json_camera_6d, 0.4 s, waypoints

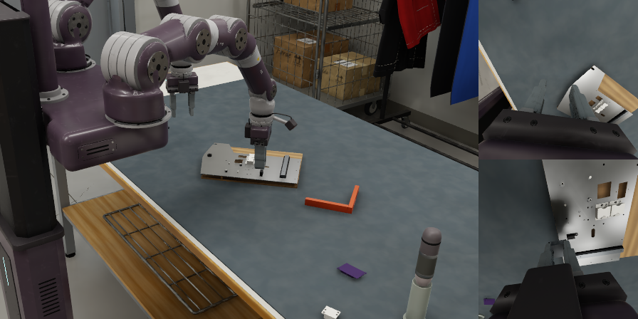R 62 6 1696, -1 89 45, 17 -44 88, 23. L -180 -151 1832, -2 90 44, 97 -9 23, 46. Base. Camera 845, 2 -89 -45
{"right": {"position": [0.062, 0.006, 1.696], "rotation": [-0.985, -0.087, 0.148, 0.171, -0.438, 0.883], "gripper": 0.023}, "left": {"position": [-0.180, -0.151, 1.832], "rotation": [-0.244, -0.434, 0.867, 0.969, -0.087, 0.229], "gripper": 0.046}, "base": [0.000, 0.000, 0.000]}

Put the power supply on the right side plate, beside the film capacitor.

{"right": {"position": [0.062, 0.006, 1.695], "rotation": [-0.985, -0.090, 0.147, 0.172, -0.440, 0.881], "gripper": 0.017}, "left": {"position": [-0.179, -0.151, 1.831], "rotation": [-0.244, -0.436, 0.866, 0.970, -0.086, 0.229], "gripper": 0.046}, "base": [0.000, 0.063, 0.000]}
